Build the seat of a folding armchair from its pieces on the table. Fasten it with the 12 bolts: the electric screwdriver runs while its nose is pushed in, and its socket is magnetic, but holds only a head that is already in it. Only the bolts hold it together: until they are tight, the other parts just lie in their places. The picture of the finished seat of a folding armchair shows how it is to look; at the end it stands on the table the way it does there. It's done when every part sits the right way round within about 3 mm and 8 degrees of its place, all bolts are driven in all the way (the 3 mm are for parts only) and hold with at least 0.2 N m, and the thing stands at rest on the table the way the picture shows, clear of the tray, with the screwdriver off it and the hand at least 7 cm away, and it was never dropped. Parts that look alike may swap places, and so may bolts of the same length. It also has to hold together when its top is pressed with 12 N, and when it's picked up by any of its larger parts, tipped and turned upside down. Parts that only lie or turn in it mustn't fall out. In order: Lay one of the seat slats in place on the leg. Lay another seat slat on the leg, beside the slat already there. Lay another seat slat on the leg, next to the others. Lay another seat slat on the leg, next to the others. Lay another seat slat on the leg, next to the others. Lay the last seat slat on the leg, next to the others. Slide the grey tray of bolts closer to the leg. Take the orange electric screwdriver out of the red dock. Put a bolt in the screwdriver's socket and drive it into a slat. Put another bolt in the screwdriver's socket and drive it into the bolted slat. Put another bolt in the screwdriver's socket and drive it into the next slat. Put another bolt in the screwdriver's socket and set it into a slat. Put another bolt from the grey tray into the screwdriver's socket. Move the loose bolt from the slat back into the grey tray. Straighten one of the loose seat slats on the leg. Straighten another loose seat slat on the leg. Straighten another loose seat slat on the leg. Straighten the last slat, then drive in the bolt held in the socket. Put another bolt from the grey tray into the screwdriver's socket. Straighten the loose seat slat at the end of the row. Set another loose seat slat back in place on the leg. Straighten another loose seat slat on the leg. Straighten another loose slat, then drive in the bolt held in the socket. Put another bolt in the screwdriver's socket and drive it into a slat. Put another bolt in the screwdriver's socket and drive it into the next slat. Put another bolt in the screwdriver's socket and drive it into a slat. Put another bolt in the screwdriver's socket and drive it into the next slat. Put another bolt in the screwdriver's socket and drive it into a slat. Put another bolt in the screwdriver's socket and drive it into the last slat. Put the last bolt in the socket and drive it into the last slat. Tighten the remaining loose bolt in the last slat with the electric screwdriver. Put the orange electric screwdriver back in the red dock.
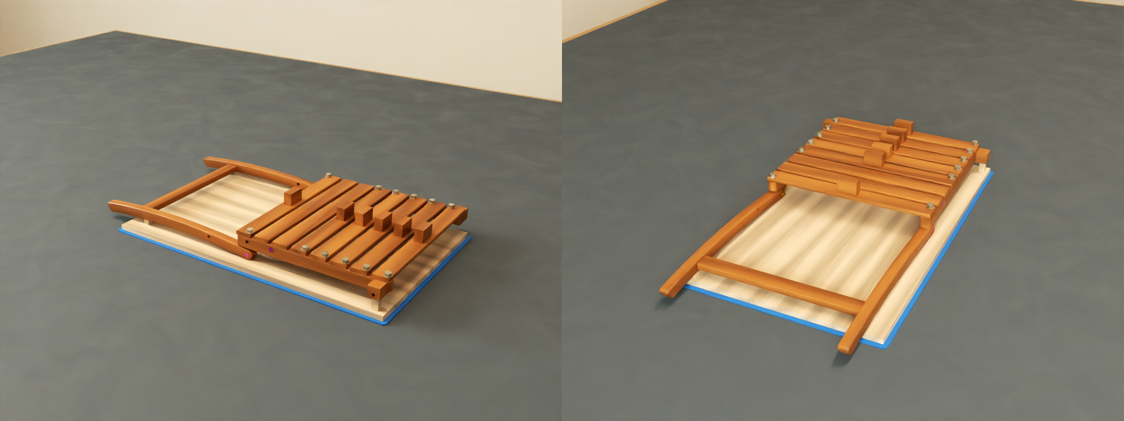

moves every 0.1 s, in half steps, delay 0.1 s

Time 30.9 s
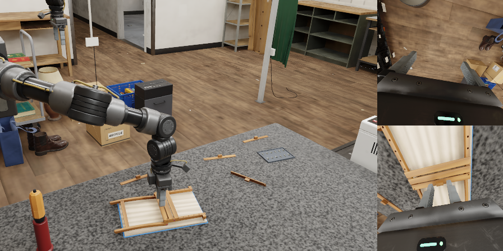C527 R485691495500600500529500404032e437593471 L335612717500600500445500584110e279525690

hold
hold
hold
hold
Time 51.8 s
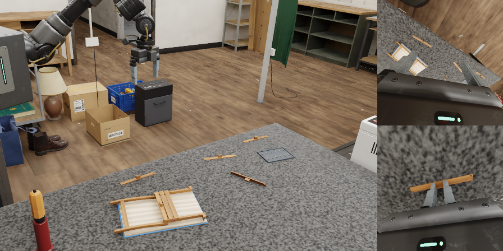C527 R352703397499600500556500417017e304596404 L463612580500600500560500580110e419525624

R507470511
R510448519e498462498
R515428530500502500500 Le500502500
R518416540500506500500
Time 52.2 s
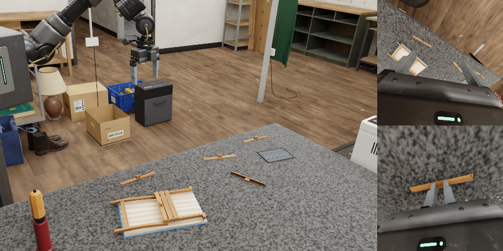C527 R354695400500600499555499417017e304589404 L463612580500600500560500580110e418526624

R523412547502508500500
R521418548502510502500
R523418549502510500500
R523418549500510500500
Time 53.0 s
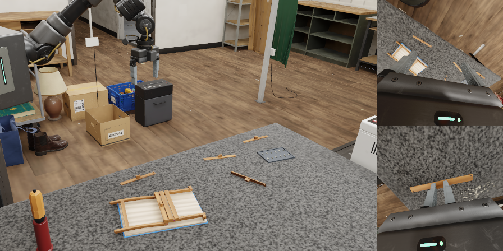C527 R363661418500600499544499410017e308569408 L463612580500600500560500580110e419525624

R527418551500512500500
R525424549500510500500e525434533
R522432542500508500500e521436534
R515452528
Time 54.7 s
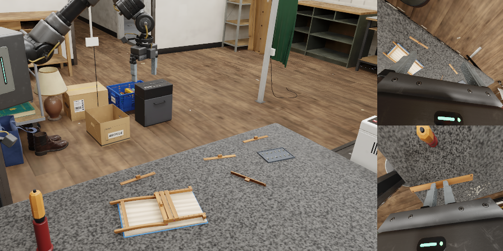C527 R381640438500600500543500410017e329552420 L460612594500600500552500585110e411526637

R530498523500492500500 L490500543500492500500 B500500547
R526500521500494500500 L486498539500494500500 B500500554
R524500523500494500500 L484498537500494500500 B500500560
R522500522500494500500 L484500535500494500500 B500500565
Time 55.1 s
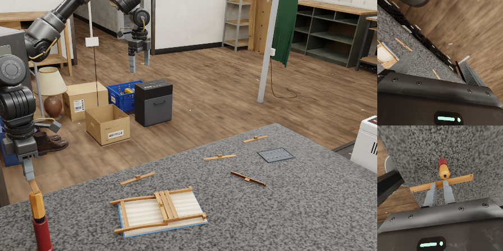C527 R404640456500600500561500420017e356552431 L450612626500600500534500594110e393527660

R520500524500494500500 L485500533500494500500 B500500570
R518498522500494500500 L483500528500494500500 B500500575
R512498519 L484500520 B500500577
R509498515500496498500 L486500515500496500500 B500500580
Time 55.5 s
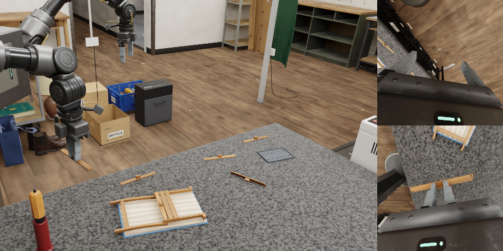C527 R426640487500600500579500439017e385552451 L427612662500600500508500600110e363528682

R505500513 L489498511 B500500580
R501500508 L491498507 B500500580
R502500504500498500500 L494498503 B500500582
L496500502 B500500581
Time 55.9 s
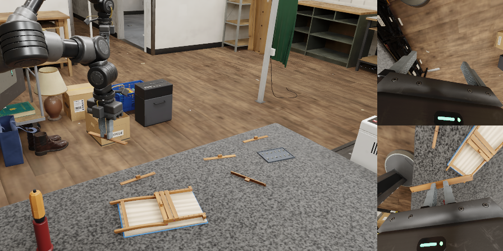C527 R440640522500600500592500462017e410552477 L395612692500600500482501598110e328528694

R498498500e498492504 L500500500 B500500577
R497498494500502500500 L505498494 B500500575
R497500488 L511498493 B500500571
R500502482500504500500 L515498491502502500500 B500500568
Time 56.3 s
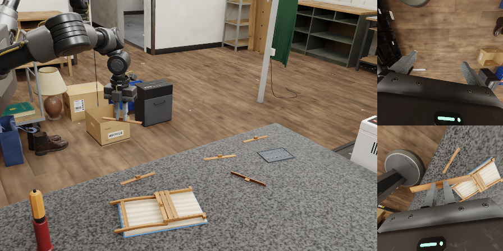C527 R445640556500600500599500485017e425551504 L361612710500600500459501591110e297528696

R502500480 L519500492500504500500 B500500562
R502500476500504500500 L523500490500504500500 B500500556
R503500472500506500500 L529498491500506500500 B500500550
R503500470500506500500 L533498489500506500500 B500500543
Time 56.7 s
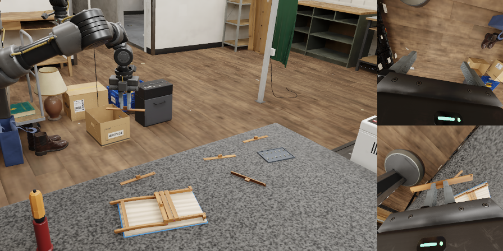C527 R444640576500600500600500499017e431551519 L338612717500600500446500584110e280528694

R505500466500506500500 L537498490500506500500 B500500536
R506500464500506500500 L539500490500506500500 B500500527
R508500461500508500500 L543500490500508500500 B500500519
R508500461500508500500 L545500490500508500500 B500500511
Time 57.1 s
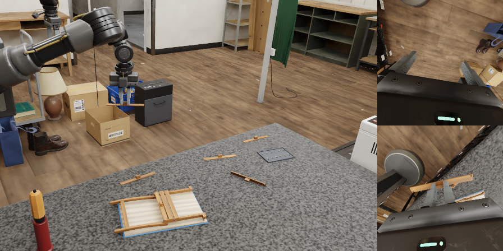C527 R442640586501600499600499506017e437552528 L327612719500600500440500580110e272526691

R508500461500508500500 L543498490500508500500 B501500505
R506500464500508500500 L541498492500508500500 B505500501
R505500472 L533500493 B512500499
R506502482500504502500 L524502496500504500500 B520500499
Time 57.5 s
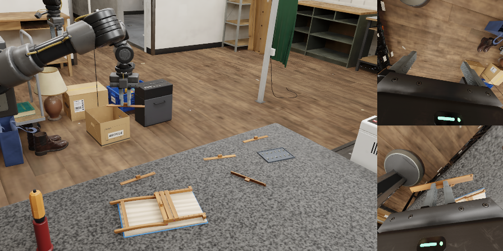C527 R444640581501600500600499502017e441552524 L334611718500600500444500583110e280525692

B528500499
B534500499
L504502502 B541500499
R500500500 B547500499
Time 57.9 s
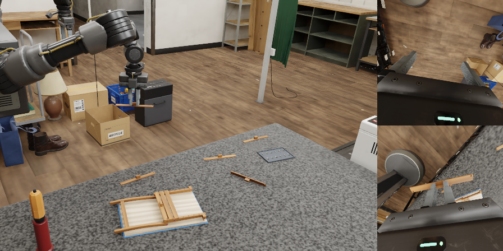C527 R455640587500600500600500501017e453552530 L347612725500600500445500584110e293525700

B552500500
R504502502 L502500502 B557500500
B561500499
R500500500 B566500499
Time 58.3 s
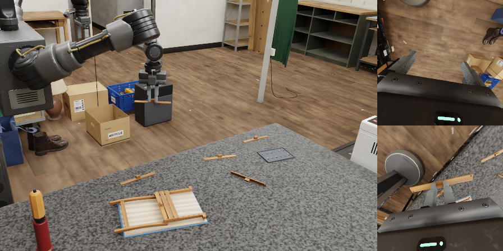C527 R475640600500600500600500501017e474552544 L367611738500600500445500584110e314525714

L502502500 B568500499
R502502502 L502502500 B569500500
B570500500
R500498500 B570500499
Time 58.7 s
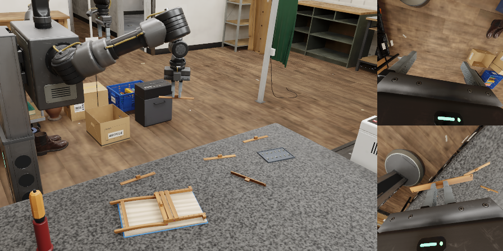C527 R501640617500600499600500501017e499552561 L393612755500600500445500584110e340525731

R500498498 L500500500 B569500499
L502500500 B567500499
L498498500 B566500500
R498500500 B562500500
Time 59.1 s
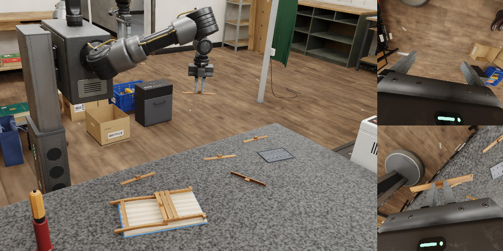C527 R526640633500600500600500500017e524552577 L419612772500600500445500584110e365525747

L498500500 B558500499
R496498498 L498500498 B553500499
B547500500
R498498498 B542500500
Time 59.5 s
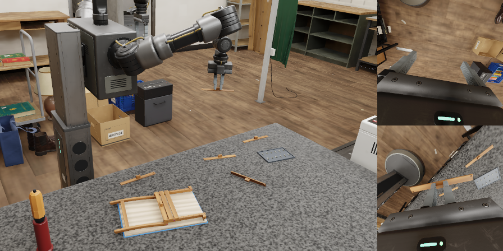C527 R547640646500600499600500500017e544552589 L440612786500600500446500584110e385525760

R498498500 L496496498 B535500499
B528500499
B521500500
B513500500
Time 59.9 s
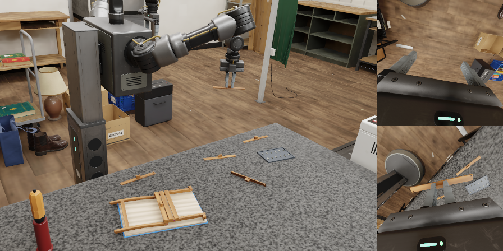C527 R559640654500600499600500500017e555552597 L452612794500600500446500584110e396525767

hold
R496496496 L498498496 B501500497
R497496488 L505498494 B500500490
R502500478500504498500 L523500492500504500500 B500500481
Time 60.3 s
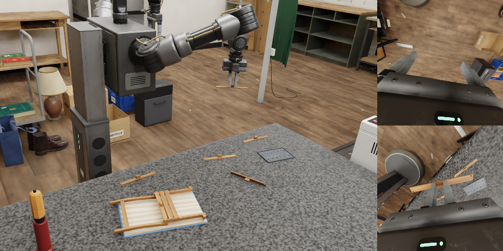C527 R561640654500600499600500500017e555552595 L455612794500600500446500584110e400525768

R507504467500508500500 L539500490500508500500 B500500472
R506502460502508500500 L548500485500508500500 B500500464
R504500458502508502500 L546498483502508500500 B500500457
R498498460500506500500 L538498482502508500500 B500500451
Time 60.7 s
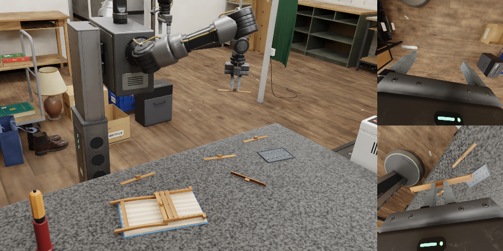C527 R563640638501600500599499488017e552553580 L473612789500600499456501590110e414525769

R496498463500506500500 L534498483500508500500 B499500444
R495500467500506500500 L532500483500506500500 B499500438
R495500467500508500500e491496473 L532498481500506500500e527506495 B500500433
R495500469 L528500481500506500500 B501500429
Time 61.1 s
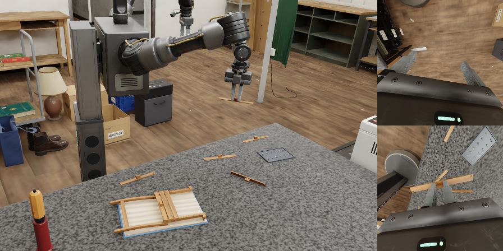C527 R559640607500600500594500467017e539553551 L505612774500600500477500597110e443524764

R492500475500504500500 L522500482e520514504 B500500426
R492498481500504500500 L518500484500504500500 B500500421
R490498483500504500500 L512498485e516514504 B500500420
R491500487500504500500 L509498487500504498500 B500500419
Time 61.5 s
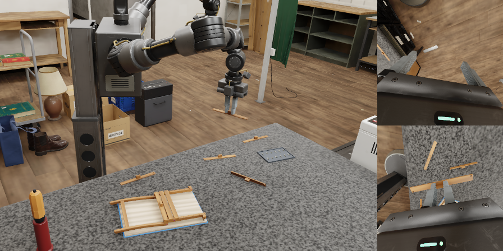C527 R545640566500600500580500441017e507553516 L543612742500600500507500600110e485527750

R495500491 B500500419
L502500496 B500500419
L498500500 B500500421
R502500504 L496500504 B500500424
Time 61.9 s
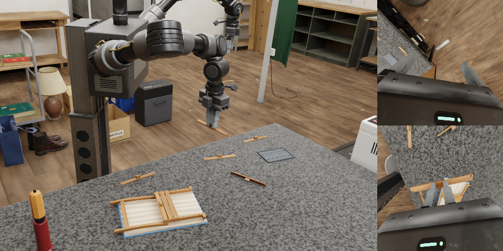C527 R523640536500600500562500422017e474553497 L566612706500600500532500595110e512528731

R503500506498498500500 L495500510500498500500 B500500425
R507500507 L497500514 B500500430
R511498509500496500500 L496500518500496500500e489492505 B500500435
R515498514 L494500523500496500500 B500500439
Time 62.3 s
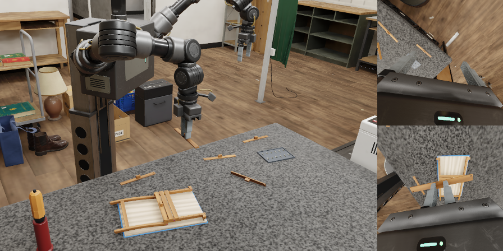C527 R499640516500600499544499410017e444553489 L578612673500600500552500586110e530527709

R519500514500496500500 L493498527500496500500e483486510 B500500446
R523500514500494500500 L493498531500494500500 B500500452
R526498517500494500500 L495498534500494500500 B500500460
R530498517500494500500 L496502540500494500500e487494527 B500500466
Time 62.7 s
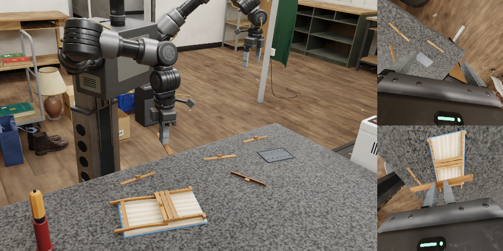C527 R484640507500600500532500405017e427553489 L581611653500600500562500579110e537525696

R532500517500492500500 L498502542500494500500 B500500474
R532500517500492500500 L498500544500492500500 B500500482
R534500520500492500500 L496498544500492500500 B500500491
R536498520500492500500 L495500548500492500500
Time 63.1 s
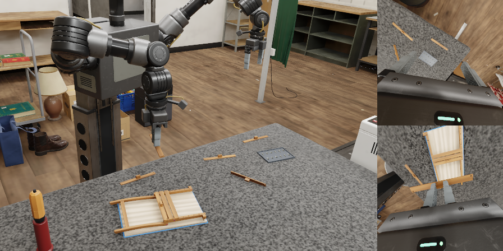C527 R481640505500600500530500405017e425552491 L582612649500600500564500577110e538525695

R532498517500492500500 L496500544500492500500
R525498513 L497502532
R513500507 L498500516
R504502500 L498498504500498500500
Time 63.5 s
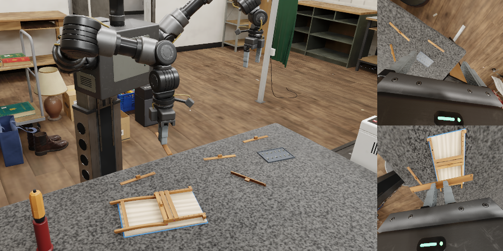C527 R486640509500600500534500406017e430552493 L581612657500600500561500580110e537525701

hold
L500500498500500500500
hold
hold
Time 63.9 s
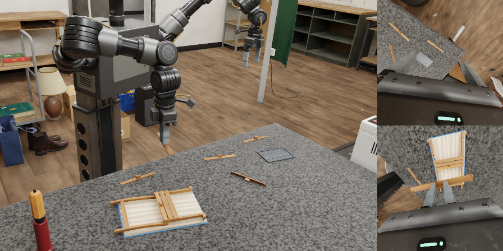C527 R487640508500600500534500406017e430552493 L581612657500600500560500580110e537525701

hold
L498498500
L498500500
L500500500
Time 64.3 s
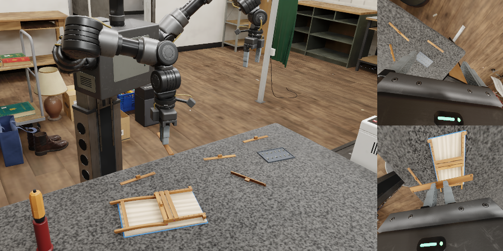C527 R487640508500600500534500406017e430552493 L581612657500600500560500580110e537525701

hold
R500502500
R502510498
R505522494
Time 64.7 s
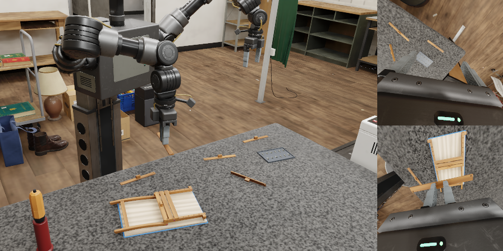C527 R487640508500600500534500406017e431553493 L581612657500600500560500580110e537525701

R511544491500502500500
R515564489500504500500
R519580488500504500500
R520586486500504500500
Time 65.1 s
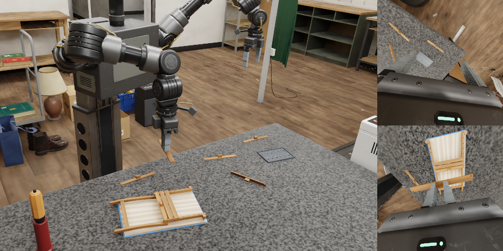C527 R489650507499600500533500405017e435560492 L581612657500600500560500580110e537525701

R520592484
R518592484498504498500
R520590486
R522584486500504498500
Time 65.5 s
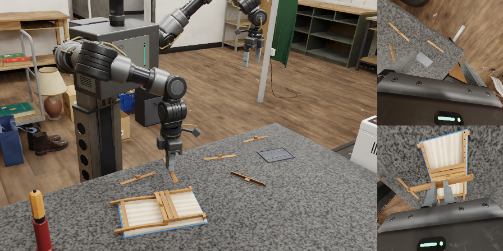C527 R493666504499600500531500405017e440570492 L581612657500600500560500580110e537525701

R522574486e529546509
R522560484
R518544486
R513530489498500500500
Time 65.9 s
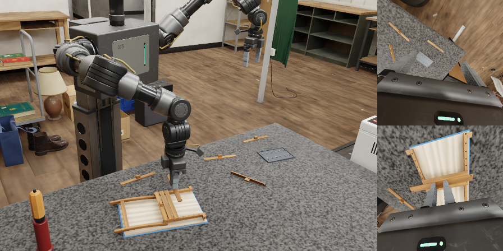C527 R497683501500600500529500404017e446582494 L581612657500600500560500580110e537525701

R507514495
hold
hold
hold
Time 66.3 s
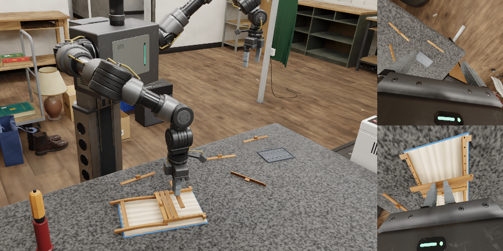C527 R499686500500600499529500404017e447583494 L581612657500600500560500580110e537525701

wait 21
R500500500
R500510498
R500522498
R498532498
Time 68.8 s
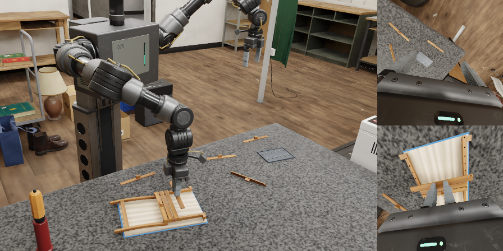C527 R499688500499600500529500404017e448584494 L581612657500600500560500580110e537525701

R500534498
R500530498
R500522498
R498518498
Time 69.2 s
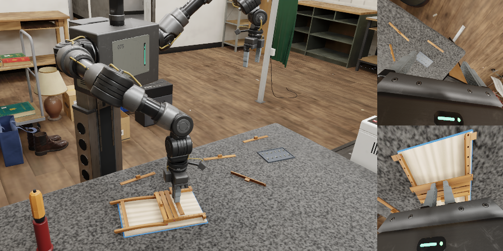C527 R499693499499600500529500404017e449589495 L581612657500600500560500580110e537525701

R500516500
R500510502
hold
hold
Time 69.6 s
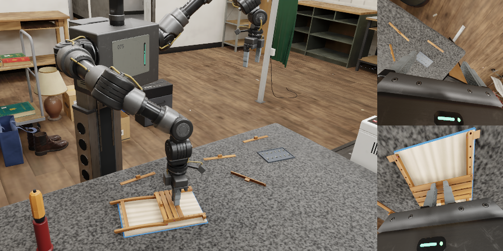C527 R499696499500600500529500404017e449590495 L581612657500600500560500580110e537525701

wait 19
R500500500500500500515
hold
hold
hold
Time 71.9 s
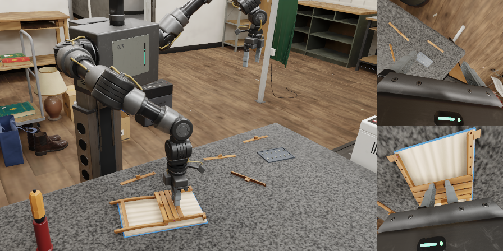C527 R499696499499600500529500404032e449590495 L581612657500600500560500580110e537525701

R500496500
R500484500
R500472500
R500468500
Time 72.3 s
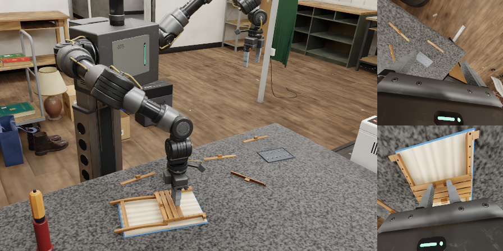C527 R499693499500600500529500404032e448588495 L581612657500600500560500580110e537525701

R500472500
hold
hold
hold
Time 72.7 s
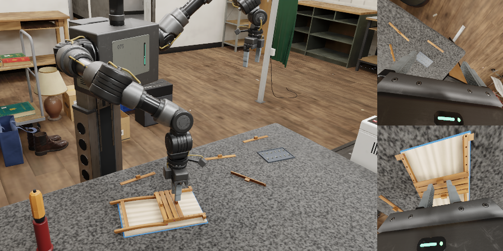C527 R499690499500600500529500404032e448586494 L581612657500600500560500580110e537525701

hold
hold
R500498500
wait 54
L500498502
L501496506498498500500
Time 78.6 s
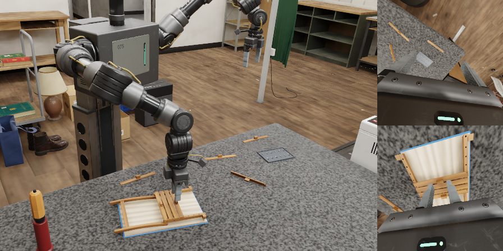C527 R499689499500600500529500404032e448586494 L581612657500600500560500580110e537525701

L505494513496496498500
L508490519496494498500
L512488525494492497500
L513486531492490497500e483502532
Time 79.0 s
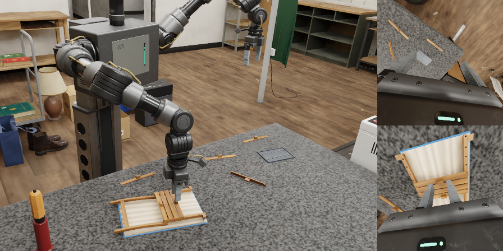C527 R499689499500600500529500404032e448586494 L583610660502600497557502582110e536526705

L516484538490488495500
L516482544490486495500
L517482548488484495500e479508552
L517484552486482495500
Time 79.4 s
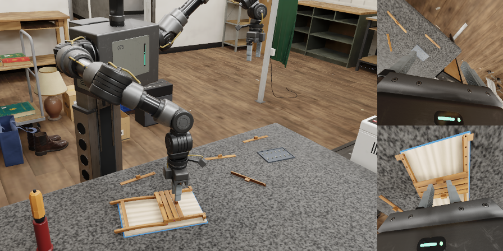C527 R499689499500600500529500404032e448586494 L585607667505599491550505586110e533527712

L516486558484482494500e473516564
L516488560482480496500
L514494562480480496500e473530568
L514500562478480498500
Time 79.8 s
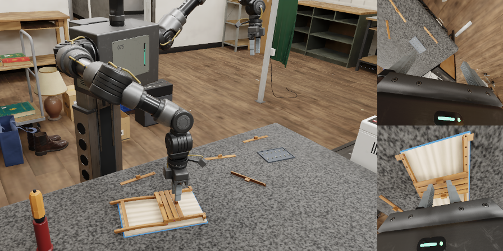C527 R499689499500600500529500404032e448586494 L589604680511597479537516591110e526532728

L512506560478480498500e473544570
L511512555476482498500
L509520549476482500500
L510528541474484501500e484566559
